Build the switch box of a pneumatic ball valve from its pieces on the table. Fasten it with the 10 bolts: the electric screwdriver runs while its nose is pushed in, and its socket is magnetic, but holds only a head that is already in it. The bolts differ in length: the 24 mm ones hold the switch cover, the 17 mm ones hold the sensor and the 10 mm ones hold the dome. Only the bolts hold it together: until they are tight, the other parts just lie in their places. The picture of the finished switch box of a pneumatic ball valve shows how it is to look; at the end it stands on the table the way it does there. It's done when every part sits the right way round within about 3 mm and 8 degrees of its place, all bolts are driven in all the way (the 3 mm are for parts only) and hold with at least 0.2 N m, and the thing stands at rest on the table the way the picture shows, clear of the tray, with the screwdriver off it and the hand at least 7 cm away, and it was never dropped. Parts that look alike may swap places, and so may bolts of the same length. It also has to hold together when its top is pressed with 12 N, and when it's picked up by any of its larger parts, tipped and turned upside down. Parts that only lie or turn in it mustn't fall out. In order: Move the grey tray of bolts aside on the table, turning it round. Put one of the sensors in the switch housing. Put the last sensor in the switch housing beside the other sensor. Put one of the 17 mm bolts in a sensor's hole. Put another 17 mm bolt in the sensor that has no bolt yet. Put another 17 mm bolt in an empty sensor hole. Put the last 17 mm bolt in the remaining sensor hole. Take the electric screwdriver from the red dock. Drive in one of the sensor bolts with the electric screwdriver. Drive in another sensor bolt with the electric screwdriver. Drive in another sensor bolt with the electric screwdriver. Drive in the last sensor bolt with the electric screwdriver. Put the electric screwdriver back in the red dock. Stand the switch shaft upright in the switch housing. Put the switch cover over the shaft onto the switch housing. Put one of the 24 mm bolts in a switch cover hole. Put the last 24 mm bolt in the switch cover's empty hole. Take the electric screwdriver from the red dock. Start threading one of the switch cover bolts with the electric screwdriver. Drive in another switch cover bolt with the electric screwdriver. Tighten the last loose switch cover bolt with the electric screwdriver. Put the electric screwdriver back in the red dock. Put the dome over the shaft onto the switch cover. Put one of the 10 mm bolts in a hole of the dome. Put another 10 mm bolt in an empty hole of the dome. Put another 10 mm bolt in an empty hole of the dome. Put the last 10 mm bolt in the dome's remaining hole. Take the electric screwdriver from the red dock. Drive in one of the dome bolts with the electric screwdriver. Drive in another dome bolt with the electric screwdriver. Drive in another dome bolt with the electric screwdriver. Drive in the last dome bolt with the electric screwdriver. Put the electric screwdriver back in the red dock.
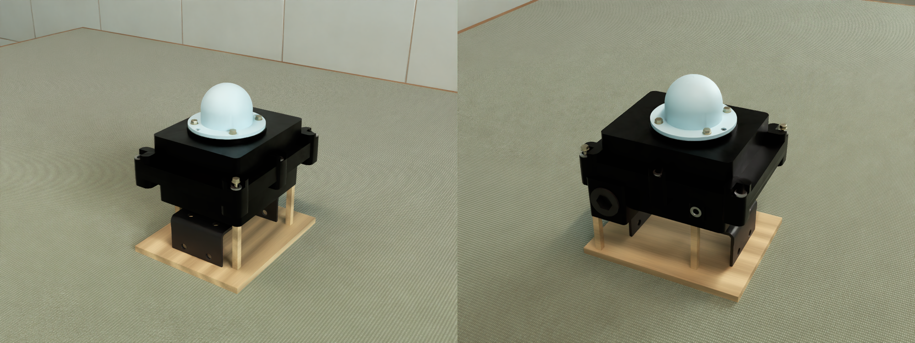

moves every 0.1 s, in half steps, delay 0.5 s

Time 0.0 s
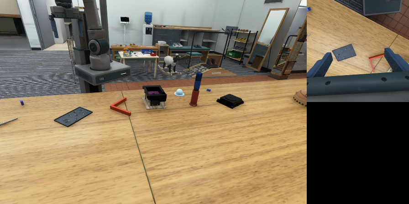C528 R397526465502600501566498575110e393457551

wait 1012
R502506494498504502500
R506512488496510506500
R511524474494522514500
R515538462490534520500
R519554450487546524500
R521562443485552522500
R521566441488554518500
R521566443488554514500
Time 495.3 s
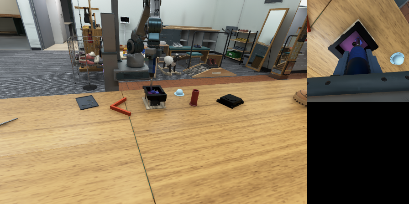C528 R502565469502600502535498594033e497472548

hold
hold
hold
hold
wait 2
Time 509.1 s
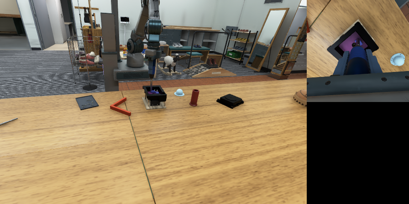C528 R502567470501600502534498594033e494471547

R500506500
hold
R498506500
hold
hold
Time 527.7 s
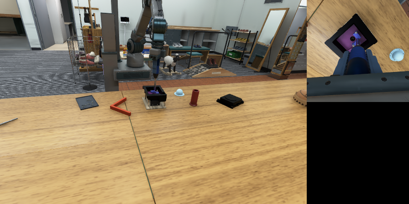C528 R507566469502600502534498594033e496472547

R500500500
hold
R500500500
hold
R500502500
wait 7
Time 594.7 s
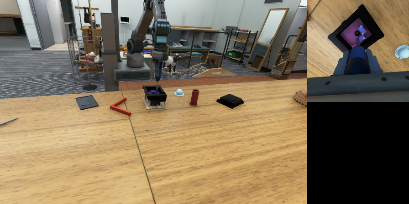C528 R511568462501600502534498594033e499476541

hold
hold
hold
hold
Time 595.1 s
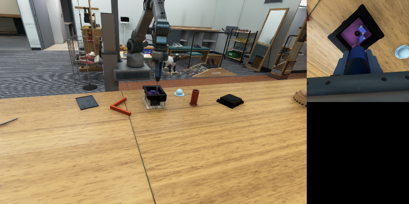C528 R510568462501600502534498594034e499476541

hold
hold
R500500500
hold
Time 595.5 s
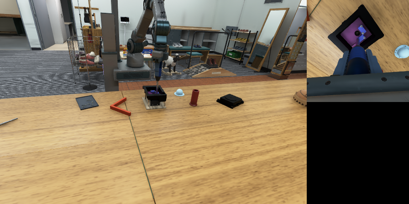C528 R510567462501600502534498594034e499476542

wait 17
R500504500
R500506500
hold
R500506500
R500506500
hold
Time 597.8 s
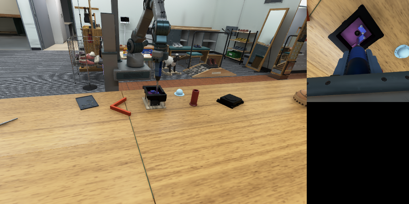C528 R510567462501600502534498594034e499476542

R500506500
hold
hold
R500506500
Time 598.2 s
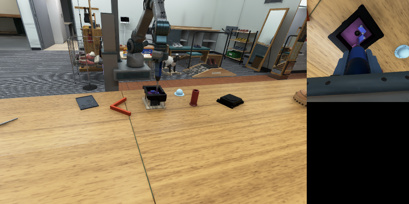C528 R510568462501600502534498594034e499476542

hold
hold
Re494500496
hold
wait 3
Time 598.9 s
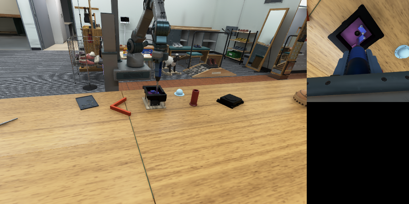C528 R510568462501600502534498594034e499476541

hold
hold
hold
hold
hold
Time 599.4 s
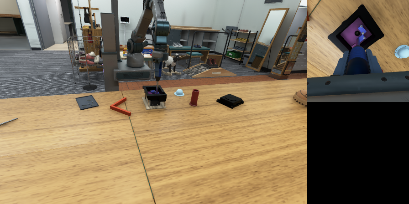C528 R510568462501600502535498594034e498476541

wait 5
R502504500
R502498500
R502490500
R500480500
R502466500
R510456500500502500500
R524462501500506500500
R542470501500510500500
R562480504500516500500
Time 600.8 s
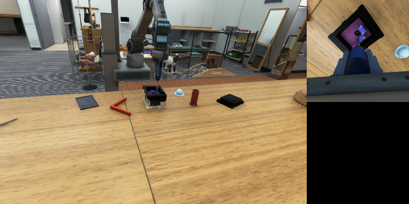C528 R511566462501600502535498594034e498476542

R576488506500520500500
R584494504500522500500
R584496502500522500500
R586496502500522500500
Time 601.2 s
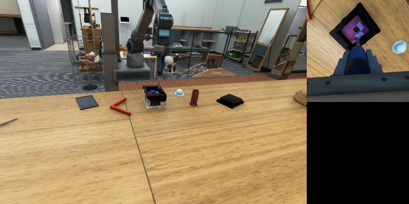C528 R515559462501600502538498592034e499475543

R586498504500522500500
R586498506500522500500
R584498506498522498500
R586498504498522498500
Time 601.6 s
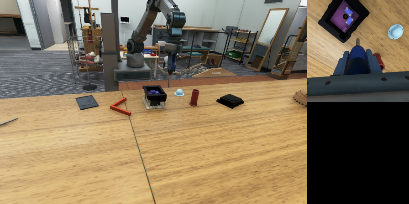C528 R534557463501600502553498585034e506478543

R584498504500522498500
R576500504500520500500
R562500504500516500500
R544498503500510500500
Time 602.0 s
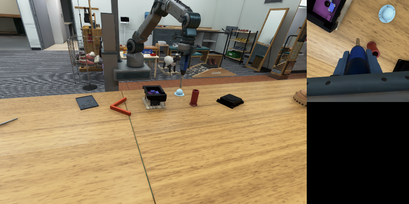C528 R549557464501600501564498577034e514484542

R526498501500506498500
hold
R502496502
hold
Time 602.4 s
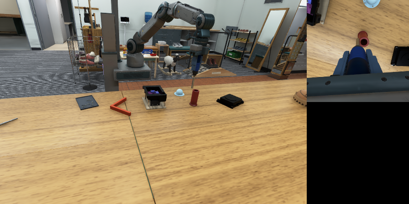C528 R566557465501600501575498566034e522492540

hold
hold
hold
hold
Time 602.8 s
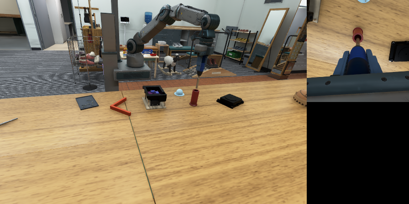C528 R569557465502600501576498565034e523494539

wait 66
R500500500
R500504500
R500508500500500502500
R500514502
R502520502
R500528502
R500536500
